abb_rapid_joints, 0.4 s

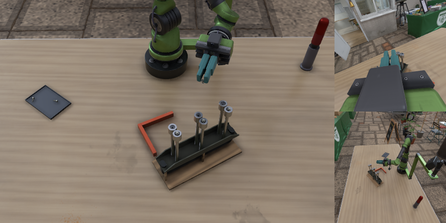R joints -45 -4 2 136 -121 79 110, 377 109 310, 92 -35 -15, -36 -93 -2, 8. Camera 1025 34 956, -63 -2 -78, -1 100 -2
MoveAbsJ [-44.5,-4.3,1.8,135.5,-120.8,79.1,110.1], vmax, fine, tool0;
g_MoveTo 8.4;

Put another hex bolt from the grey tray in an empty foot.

MoveAbsJ [-52.6,16.7,-0.2,140.0,-152.0,107.0,127.2], vmax, fine, tool0;
g_MoveTo 0.0;
